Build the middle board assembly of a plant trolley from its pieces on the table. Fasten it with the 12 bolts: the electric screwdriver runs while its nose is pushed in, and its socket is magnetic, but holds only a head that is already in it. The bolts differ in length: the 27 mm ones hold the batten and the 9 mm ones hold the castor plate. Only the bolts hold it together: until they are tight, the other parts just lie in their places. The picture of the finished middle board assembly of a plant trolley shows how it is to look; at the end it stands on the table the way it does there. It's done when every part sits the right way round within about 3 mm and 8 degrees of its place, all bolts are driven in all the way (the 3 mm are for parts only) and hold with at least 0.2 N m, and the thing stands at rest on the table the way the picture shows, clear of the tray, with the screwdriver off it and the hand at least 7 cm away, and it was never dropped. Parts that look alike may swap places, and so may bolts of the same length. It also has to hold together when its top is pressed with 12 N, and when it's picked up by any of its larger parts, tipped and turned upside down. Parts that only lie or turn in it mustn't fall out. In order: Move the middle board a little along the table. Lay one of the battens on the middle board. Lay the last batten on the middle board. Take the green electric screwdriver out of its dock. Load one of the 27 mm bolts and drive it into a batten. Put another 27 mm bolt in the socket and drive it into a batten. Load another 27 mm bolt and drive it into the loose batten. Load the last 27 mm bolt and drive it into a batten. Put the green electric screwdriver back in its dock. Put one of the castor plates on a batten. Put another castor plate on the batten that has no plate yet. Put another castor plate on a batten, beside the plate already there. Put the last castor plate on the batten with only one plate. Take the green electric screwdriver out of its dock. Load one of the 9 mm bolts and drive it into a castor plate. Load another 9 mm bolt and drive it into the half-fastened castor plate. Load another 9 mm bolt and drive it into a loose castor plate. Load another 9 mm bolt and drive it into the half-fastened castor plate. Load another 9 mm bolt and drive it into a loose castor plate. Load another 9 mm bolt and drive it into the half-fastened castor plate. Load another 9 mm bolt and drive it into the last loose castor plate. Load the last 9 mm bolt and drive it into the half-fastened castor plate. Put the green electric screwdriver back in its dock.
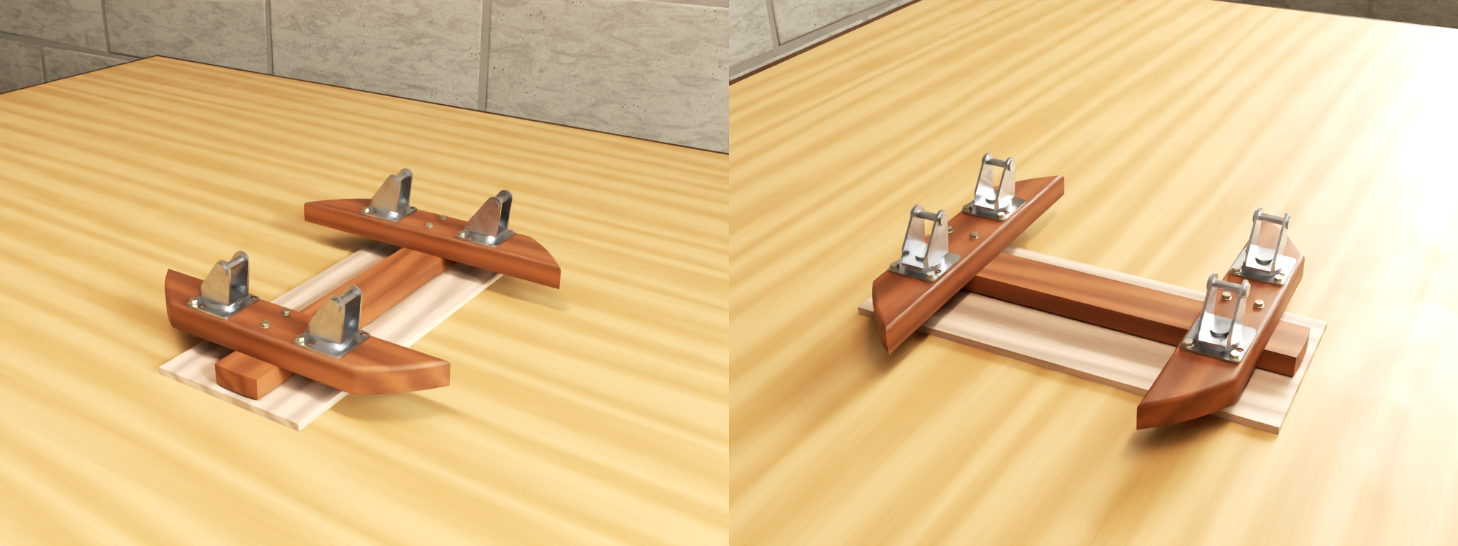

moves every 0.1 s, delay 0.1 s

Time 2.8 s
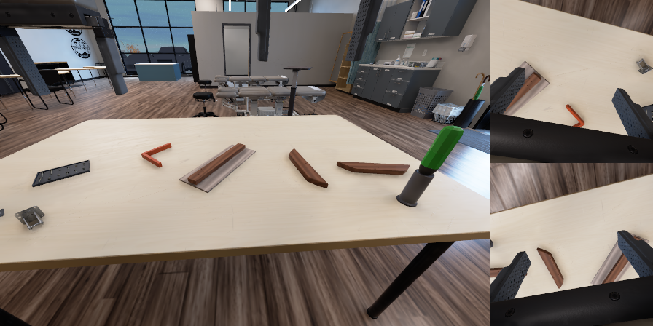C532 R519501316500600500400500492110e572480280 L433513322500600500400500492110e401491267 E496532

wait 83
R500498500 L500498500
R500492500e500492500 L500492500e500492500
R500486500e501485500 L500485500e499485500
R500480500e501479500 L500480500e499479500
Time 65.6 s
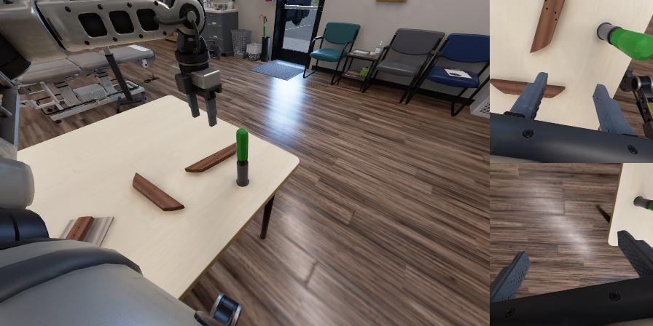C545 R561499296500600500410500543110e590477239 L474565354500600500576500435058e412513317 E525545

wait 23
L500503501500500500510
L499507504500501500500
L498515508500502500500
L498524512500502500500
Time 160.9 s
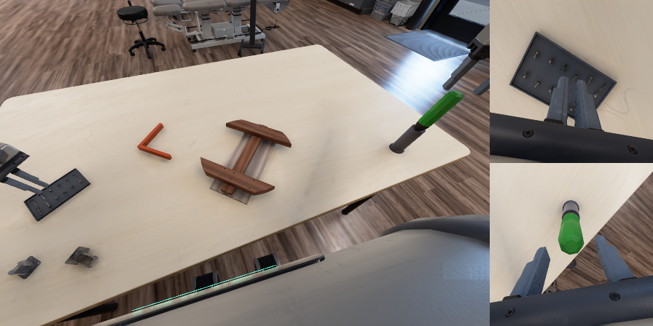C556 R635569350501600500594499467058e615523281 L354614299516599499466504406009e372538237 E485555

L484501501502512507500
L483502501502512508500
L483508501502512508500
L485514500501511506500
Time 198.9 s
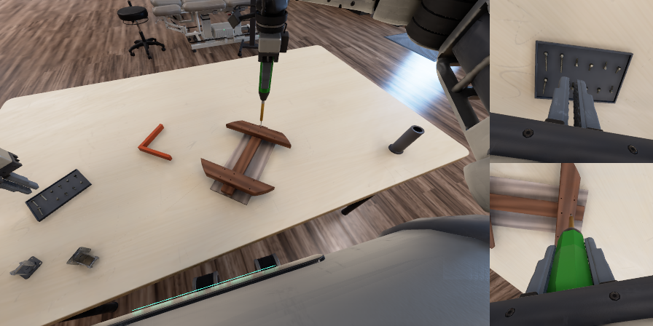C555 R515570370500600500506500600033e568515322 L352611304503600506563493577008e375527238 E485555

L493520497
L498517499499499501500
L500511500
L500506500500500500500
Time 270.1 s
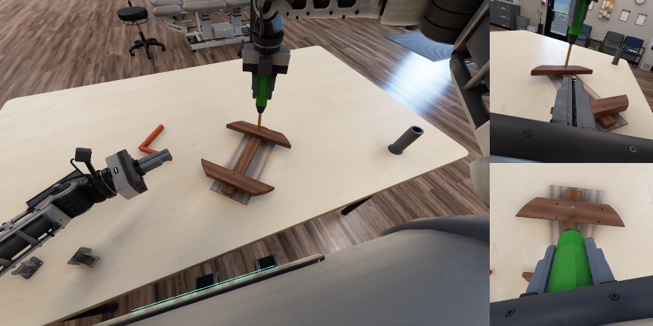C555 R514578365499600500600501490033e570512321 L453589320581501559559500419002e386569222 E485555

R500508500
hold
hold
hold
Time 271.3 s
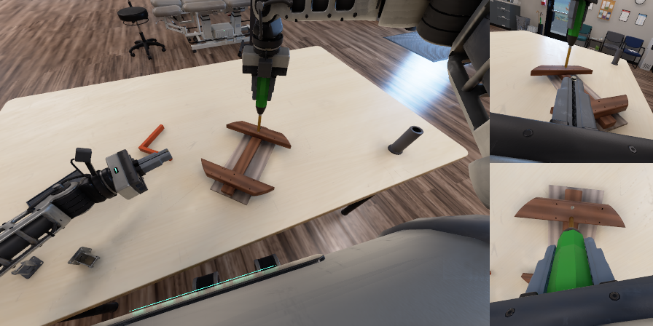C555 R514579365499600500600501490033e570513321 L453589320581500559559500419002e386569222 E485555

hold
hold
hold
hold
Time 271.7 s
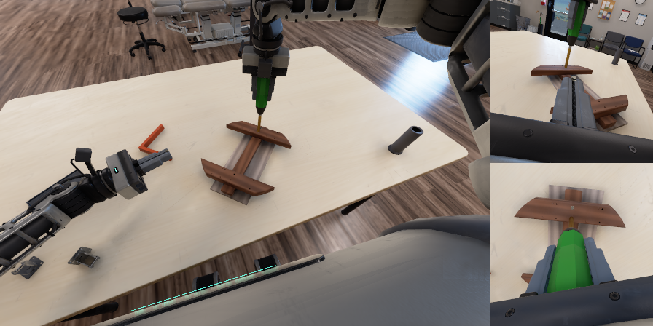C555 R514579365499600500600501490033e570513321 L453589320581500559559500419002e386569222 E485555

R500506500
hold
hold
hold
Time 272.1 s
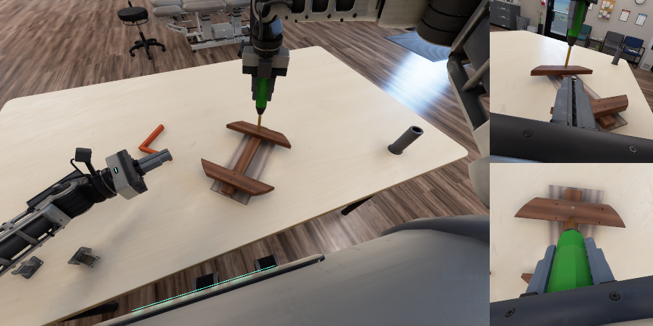C555 R514579365499600500600501490033e570513321 L453589320581501559559500419002e386569222 E485555

R500506500
hold
hold
hold
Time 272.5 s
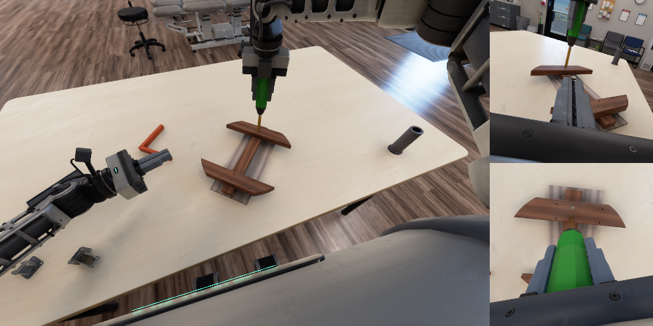C555 R514580365499600500600501490033e570513321 L453589320581501559559500419002e386569222 E485555

hold
hold
R500506500
hold
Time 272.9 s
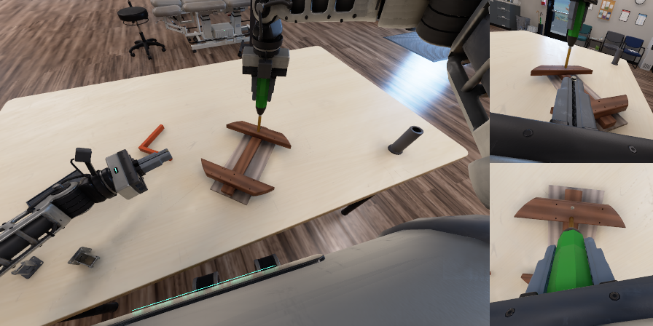C555 R514580365499600500600501490033e570513321 L453589320581500559559500419002e386569222 E485555

hold
R501506500
hold
hold
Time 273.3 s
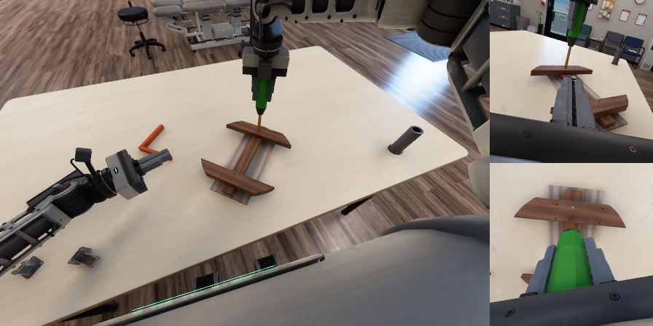C555 R514580365499600500600501490033e570513321 L453589320581500559559500419002e386569222 E485555

hold
R500506500
hold
hold
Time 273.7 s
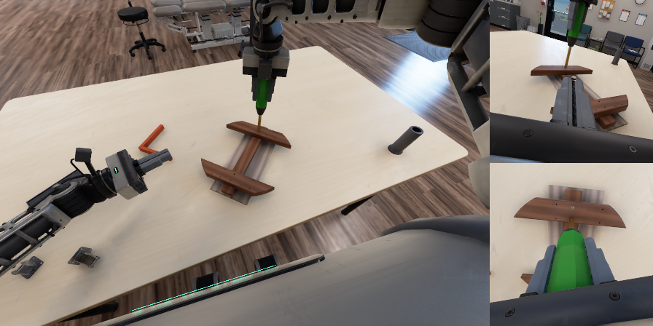C555 R514580365499600500600501490033e570513321 L453589320581500559559500419002e386569222 E485555

hold
hold
hold
hold
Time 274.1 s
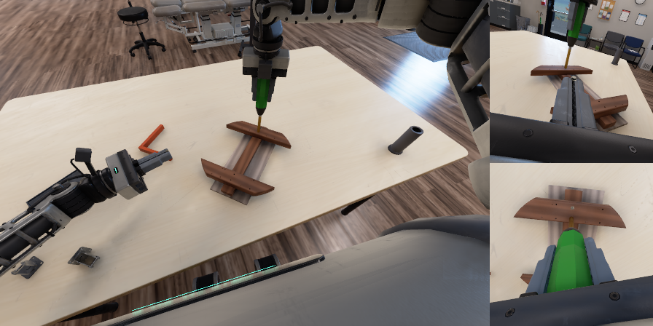C555 R514580365499600500600501490033e570514321 L453589320581500559559500419002e386569222 E485555

hold
hold
R500506500
hold
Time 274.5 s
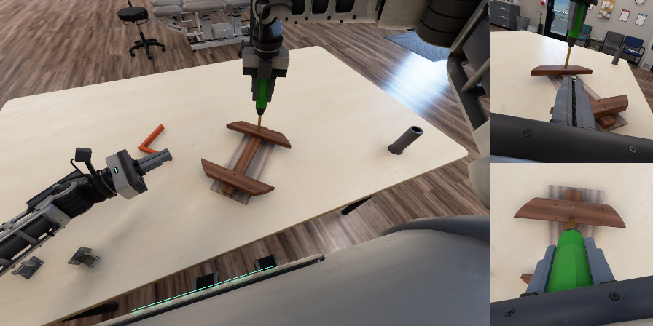C555 R514580365499600500600501490033e570514321 L453589320581500559559500419002e386569222 E485555

hold
hold
hold
hold
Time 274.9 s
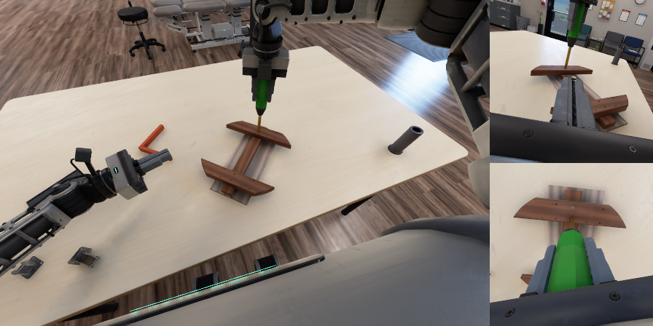C555 R514580365499600500600501490033e570514322 L453589320581501559559500419002e386569222 E485555

R500506500
hold
hold
hold
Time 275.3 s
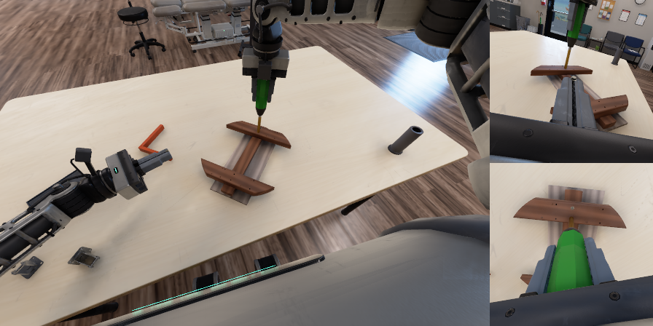C555 R514581365499600500600501490033e570514322 L453589320581501559559500419002e386569222 E485555

hold
hold
hold
hold
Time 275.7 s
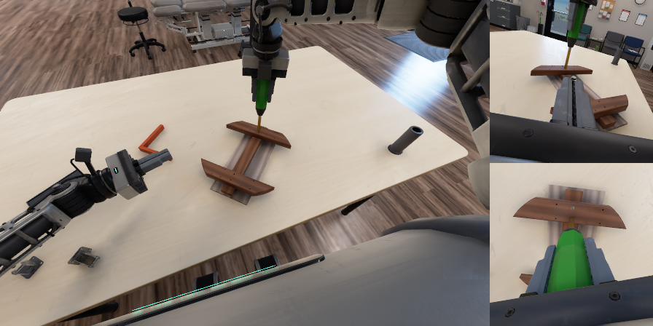C555 R514581365499600500600501491033e570514322 L453589321581500559559500419002e386569222 E485555

hold
hold
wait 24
R501501500500498500500
R500497500500496500500
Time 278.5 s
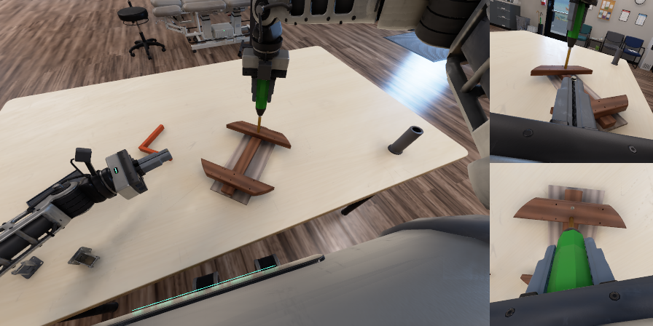C555 R514580365499600500600501491033e570514322 L453589321581501559559500419002e386569222 E485555

R495498497503497496500
R489500493506499491500
R484501490509500487500
R483502489510500486500
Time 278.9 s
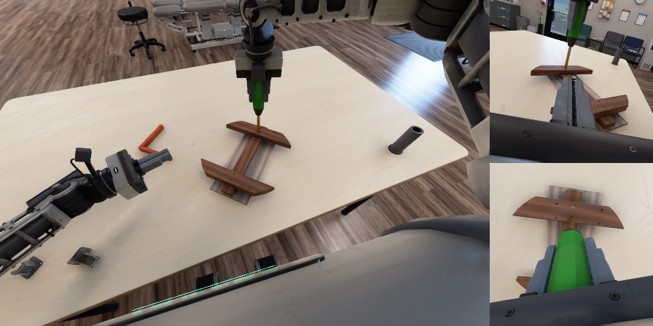C555 R510580363509599506599492494033e567512322 L453589320581501559559500419002e386569222 E485555

R482503489510500485500
R483503490509500485500
R487500493507500489500
R493495496504500494500
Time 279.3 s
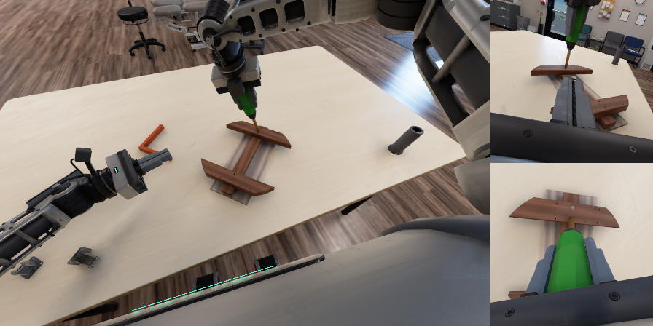C555 R503581358531593521595470491033e550508321 L453589320580501559559500419002e386569222 E485555

R497493498
hold
hold
hold
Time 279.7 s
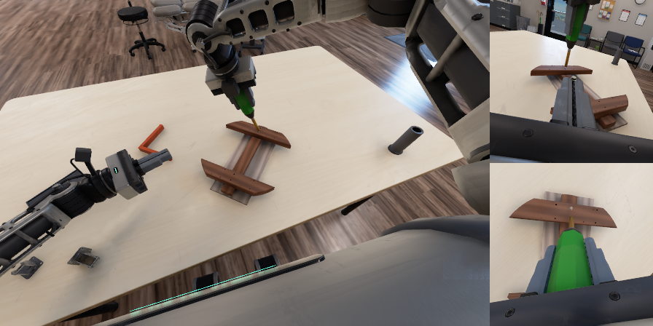C555 R502580358533592522594468490033e548508321 L453589320581501559559500419002e386569222 E485555

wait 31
R501497500
R503495501499500502500
R505491503497500504500
R507486505495500507500
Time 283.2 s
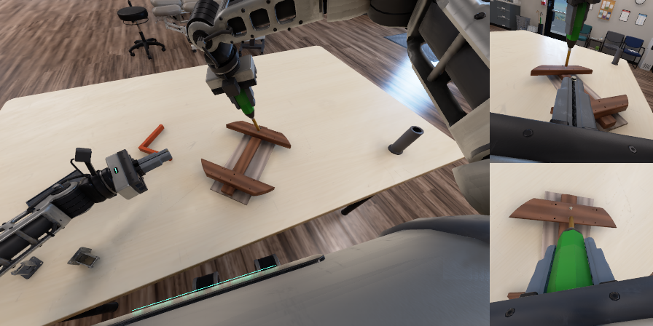C555 R503579358531593521595470491033e551507321 L453589320581501559559500419002e386569222 E485555

R505482503494500509500
R499478498494499510500
R490477491495499509500e508490497
R478477483496499507500
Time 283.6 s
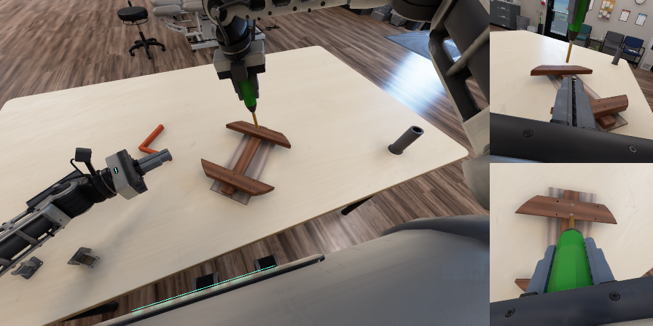C555 R504572359520597513598481494033e557506321 L453589320581501559559500419002e386569222 E485555

R469477476496499505500
R464478472497499504500
R463478471498499504500
R462478470497498504500
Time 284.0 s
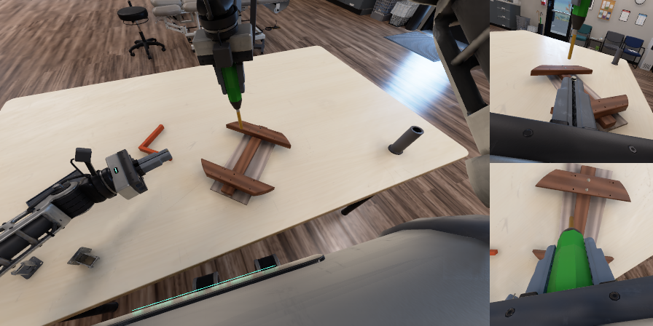C555 R490562348510599508599490496033e551500319 L453589320581501559559500419002e386569222 E485555

R461478470497498504500
R461479471497499504500
R462479471497499503500
R462480472498499503500
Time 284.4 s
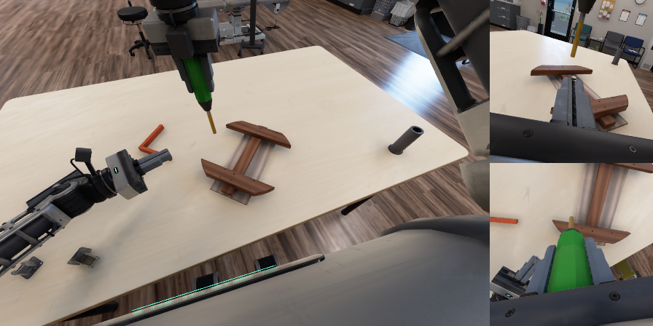C555 R476554336505600504600495498033e543498317 L453589320581501559559500419002e386569222 E485555

R463483473498498504500
R466487475
R470492478499499502500
R476498482
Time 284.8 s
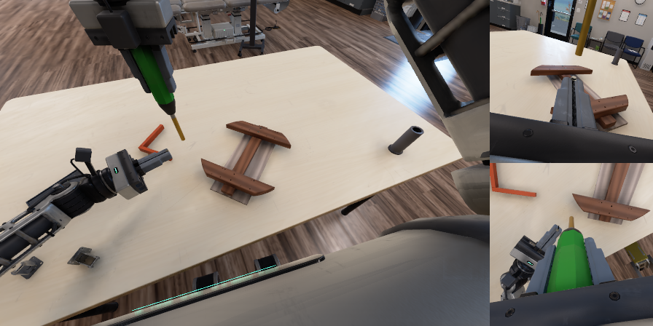C555 R458547323501600501600499501033e528496312 L453589320581501559559500419002e386569222 E485555

R483502487
R490503492
R495502496
R498501498
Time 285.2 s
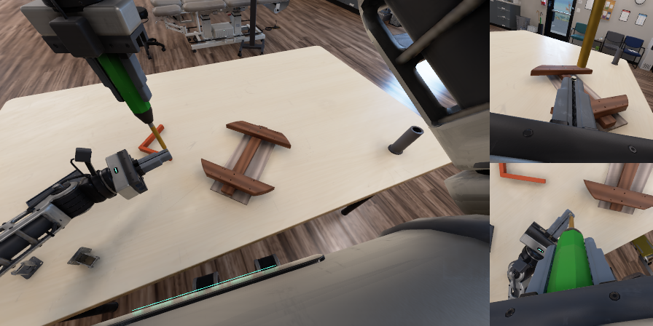C555 R452548318500600500600500501033e523496310 L453589320581501559559500419002e386569222 E485555

hold
hold
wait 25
R500499501
R501501502
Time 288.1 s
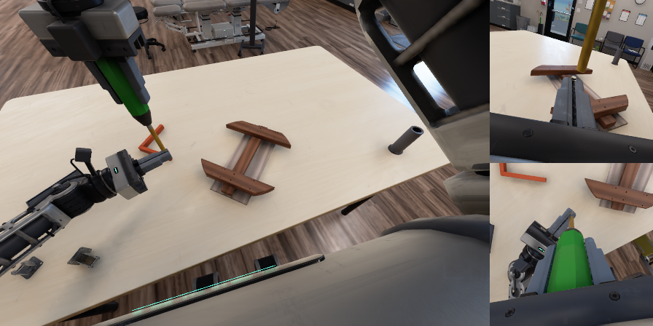C555 R451548318500600500600500501033e523497310 L453589320581501559559500419002e386569222 E485555

R501503503
R501503504
R501503504
R501503502
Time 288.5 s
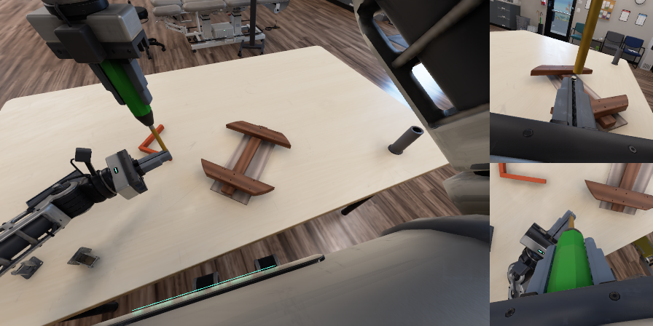C555 R452550320500600500600500501033e523498310 L453589320581501559559500419002e386569222 E485555

R500502500
R500501500
R500501500
hold
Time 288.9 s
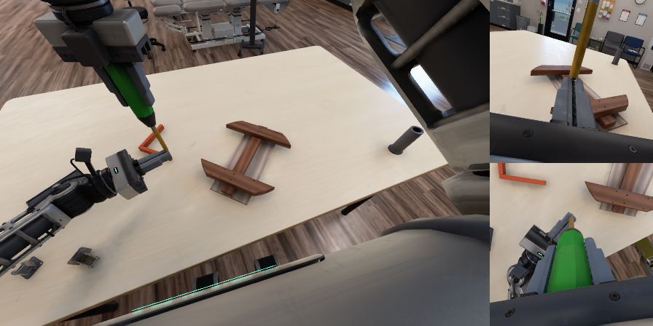C555 R452551320500600500600500501033e523498311 L453589320581501559559500419002e386569222 E485555

R500500499
hold
hold
R501500500
R501501500499507500500
